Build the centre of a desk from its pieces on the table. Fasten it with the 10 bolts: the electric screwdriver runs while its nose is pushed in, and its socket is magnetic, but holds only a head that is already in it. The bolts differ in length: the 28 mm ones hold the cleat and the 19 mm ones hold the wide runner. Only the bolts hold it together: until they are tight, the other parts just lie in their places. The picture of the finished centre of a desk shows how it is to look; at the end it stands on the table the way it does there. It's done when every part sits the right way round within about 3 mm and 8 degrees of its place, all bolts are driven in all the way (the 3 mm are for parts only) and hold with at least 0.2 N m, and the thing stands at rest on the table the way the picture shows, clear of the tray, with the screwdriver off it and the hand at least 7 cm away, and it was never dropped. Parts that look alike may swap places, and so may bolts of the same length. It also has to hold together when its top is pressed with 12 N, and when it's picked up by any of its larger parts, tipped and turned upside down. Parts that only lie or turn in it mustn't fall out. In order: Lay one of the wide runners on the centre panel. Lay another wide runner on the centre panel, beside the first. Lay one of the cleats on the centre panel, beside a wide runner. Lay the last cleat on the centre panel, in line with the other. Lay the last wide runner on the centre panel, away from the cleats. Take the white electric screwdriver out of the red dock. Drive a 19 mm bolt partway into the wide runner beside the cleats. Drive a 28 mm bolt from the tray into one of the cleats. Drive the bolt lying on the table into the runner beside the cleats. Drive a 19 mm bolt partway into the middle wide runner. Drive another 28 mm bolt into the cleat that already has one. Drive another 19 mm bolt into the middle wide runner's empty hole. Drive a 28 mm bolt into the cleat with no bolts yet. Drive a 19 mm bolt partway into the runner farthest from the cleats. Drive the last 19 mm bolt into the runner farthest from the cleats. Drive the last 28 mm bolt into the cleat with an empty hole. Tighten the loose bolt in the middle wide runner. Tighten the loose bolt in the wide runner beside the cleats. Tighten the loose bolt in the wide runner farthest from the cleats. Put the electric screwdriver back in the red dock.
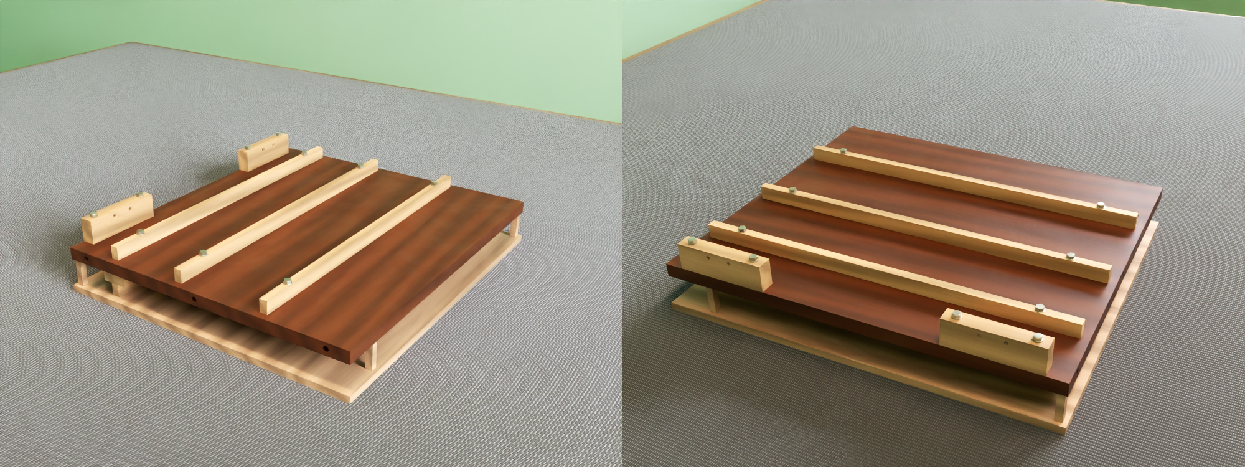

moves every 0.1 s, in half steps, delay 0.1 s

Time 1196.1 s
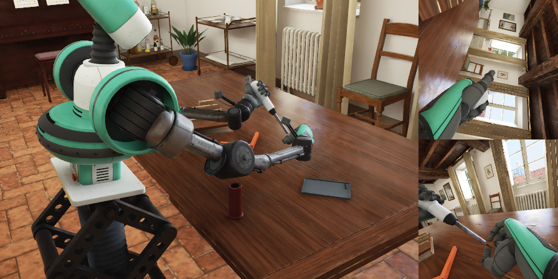C524 R564658598460549577575469559005t517532606i518561608m506543574r490540566l479539560e507625491 L546608623569432524494461408000t569406579i521466576m505472565r489473561l474470566e434625606

hold
hold
hold
hold
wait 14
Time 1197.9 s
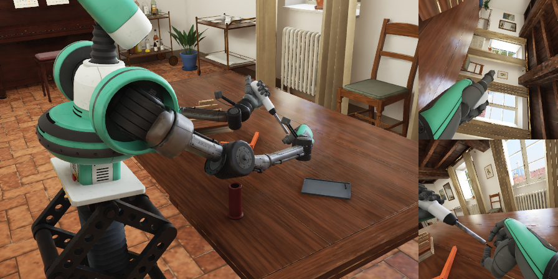C524 R564658598460549577575469559005t517532606i518561608m506543574r490540566l479539560e507625491 L546608623569432524494461408000t569406579i521466576m505472565r489473561l474470566e434625606

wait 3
L500496500
R503498492 L497494501
R507498486497502501500 L496488505500498500500
R515500471491508501500 L490482511
R519502458487512500500 L485478518501498503500
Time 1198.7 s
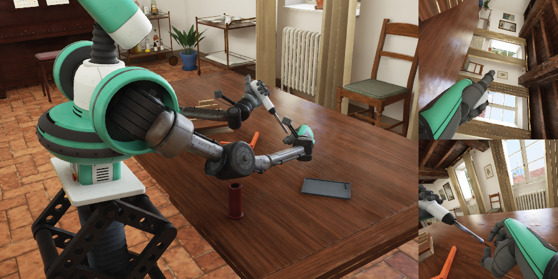C524 R565657597460550577575470558005t517532606i518561608m506543574r490540566l479539560e508626488 L546607624569432524495462408000t569406579i521466576m505472565r489473561l474470566e433625607

R522504450481518500500t500502499i500498499m500500499l500500499e522504425 L476478532504496508500
R525504447477522500500t500505498i500495498m500500497r500500497l500500497 L469478544508494513500
R525506447474524501500t501508497i501493497 L463480561512492519500e457478544
R525508447474524501500t501506498m500500497r500500497l501500497 L460482571515488522500
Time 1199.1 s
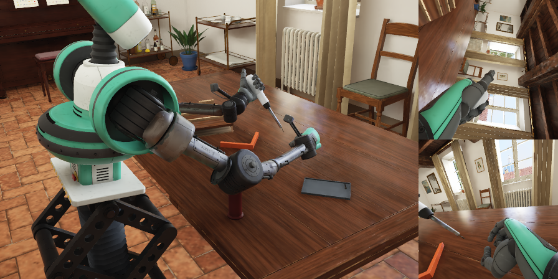C524 R570659587470560574582476552002t517534605i518559607m506543573r490540565l479539559e512626475 L542603630572435524499464407000t569406579i521466576m505472565r489473561l474470566e428623611

R525510447472524501500t500497502i500503502m500500502r500500502l500500502 L458484576515486524500
R525508447472526501500i499505503r500500502l500500502 L458488576516486527500e451470536
R525508447472526501500r500500502 L457488578515486529500
R527508448472526501500r500500501l500500501 L459486579516486527500
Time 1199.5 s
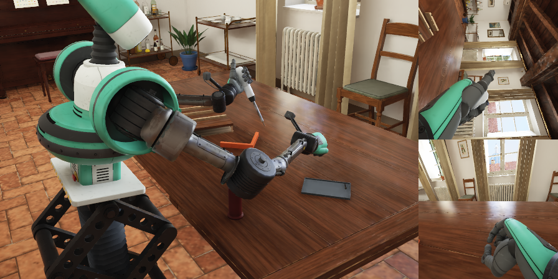C524 R576661576482573565590486541000t518536605i519558607m506543573r490540565l479539558e517620464 L533601646581447524513476404000t569406579i521466576m505472565r489473561l474470566e418618620

R527510448472526501500r500500501 L460488577516486527500
R530510447472528501500 L461490573515486529500e462468525
R526510450470526500500 L462488571515486529500
R524510451470526500500 L460490571516486527500
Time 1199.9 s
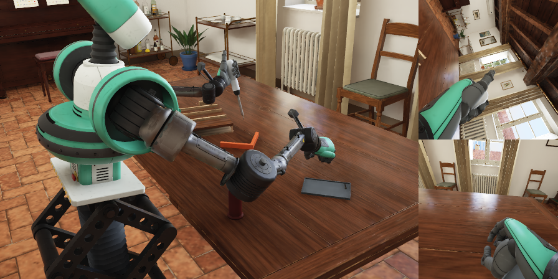C524 R582664565493585552597493525002t518534606i518560608m506543574r490540566l479539559e517620461 L525600662588461527526492404000t569406579i521466576m505472565r489473561l474470566e408612625

R524510451472526501500 L462496565515486524500
R526508450472526501500e511484510 L466502554512488521500
R527508448470524502500 L476508536507492515500
R530508445470524502500 L486514522503496510500
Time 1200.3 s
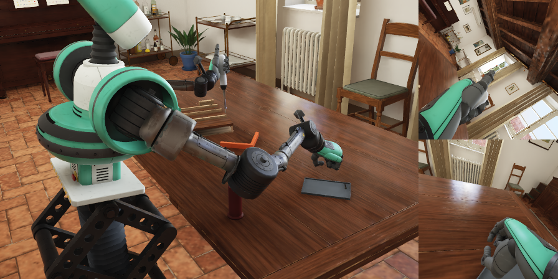C524 R588666554501594534600497507002t518534606i518560608m506543574r490540566l479539559e518618462 L517600676591474532535508407000t569406579i521466576m505472565r489473561l474470566e402607628

R528510446472526501500 L494516511
R525508447472526501500 L499512504
R523512453472522501500 L500506500
R520514461477520500500 Le501494503
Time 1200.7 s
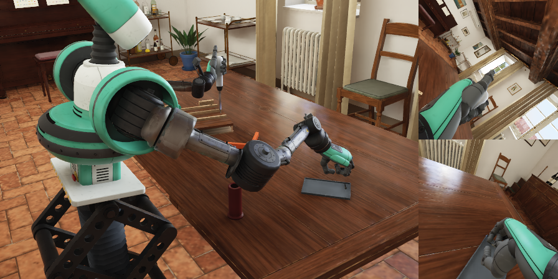C524 R594669542504599514599497489003t518534606i518560608m506543574r490540566l479539559e520615466 L516603680591477533536510407000t569406579i521466576m505472565r489473561l474470566e401607628

R513520471484514498500
R506522483490508499500 L499496497502500501500
R503518491494504500500 L499496497
R499512496
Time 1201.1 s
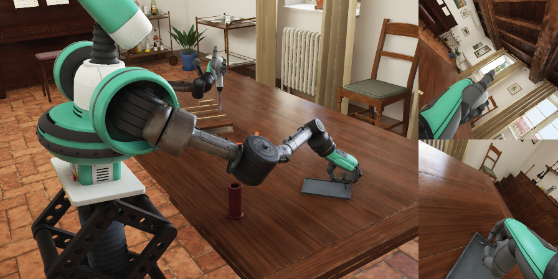C524 R597673535505600500598495479003t518534606i518560608m506543574r490540566l479539559e520615471 L516604680591476533536511407000t569406579i521466576m505472565r489473561l474470566e401607628

L500498500499500502500
R498502499
hold
hold
hold
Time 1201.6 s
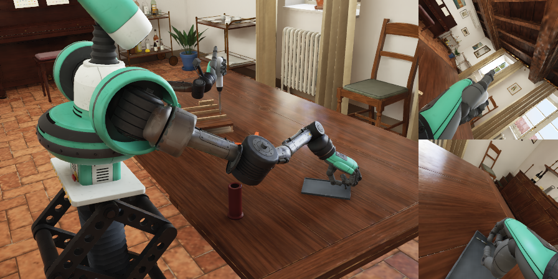C524 R597675534505600499598495478003t518534606i518560608m506543574r490540566l479539559e519615472 L516604680591477533536511407000t569406579i521466576m505472565r489473561l474470566e401607628

hold
hold
hold
hold
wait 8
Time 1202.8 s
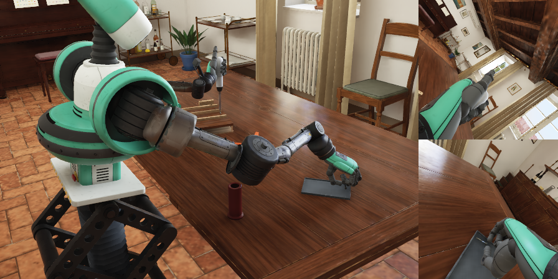C524 R597675535505600499598495478003t518534606i518560608m506543574r490540566l479539559e519615472 L516604680591477533536511407000t569406579i521466576m505472565r489473561l474470566e401607628

hold
hold
hold
hold
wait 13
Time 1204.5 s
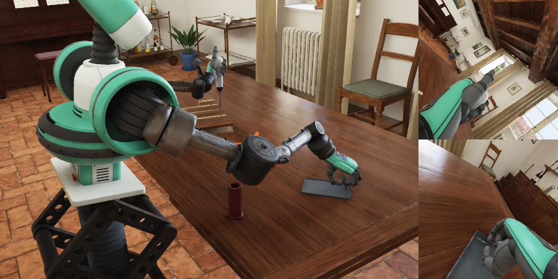C524 R597675535505600499598495478003t518534606i518560608m506543574r490540566l479539559e519615472 L516604680591477533536511407000t569406579i521466576m505472565r489473561l474470566e401607628

hold
hold
hold
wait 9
L498498499
